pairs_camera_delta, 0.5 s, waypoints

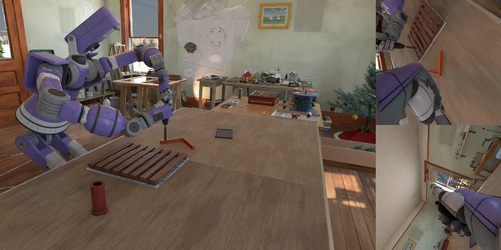R -89 -116 1152, 17 -59 79, 97 -3 -24, 0, tips 67 95 79, 21 34 77, 5 29 63, -11 28 59. L -85 -145 1445, 57 67 47, 13 -64 75, 0, tips 18 -39 104, 19 -55 105, 7 -43 71, -10 -40 63. Base. Camera 1237, 2 -96 -29

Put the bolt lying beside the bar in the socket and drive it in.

R: position x=+0 y=+0 z=+0 rotation rx=-0.2 ry=+0.0 rz=+0.0 thumb thumb_x=-3 thumb_y=+1 thumb_z=+0 index index_x=+0 index_y=+0 index_z=-4 middle middle_x=+0 middle_y=+2 middle_z=-2 ring ring_x=+0 ring_y=+1 ring_z=-1 | L: position x=-16 y=+43 z=-49 rotation rx=-10.4 ry=-17.8 rz=+2.3 grip=+1 thumb thumb_x=-1 thumb_y=+3 thumb_z=+3 index index_x=-1 index_y=-3 index_z=+3 middle middle_x=+0 middle_y=+1 middle_z=+2 ring ring_x=+0 ring_y=+0 ring_z=+3 | base forward=+0 left=+0 turn_left=+0.0
